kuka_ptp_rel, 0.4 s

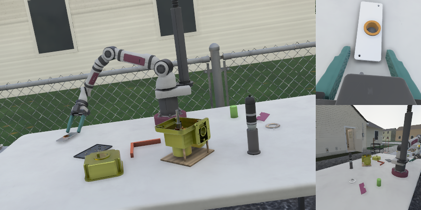R joints 111 64 76 41 65 -147, -14 -520 785, 65 -27 -71, -39 -92 0, 60. Camera 1689 -28 1258, -97 -2 -23, 2 99 -14

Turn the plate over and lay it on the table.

PTP_REL {A1 -0.12, A2 1.21, A3 -0.51, A4 0.93, A5 -0.53, A6 -0.93}
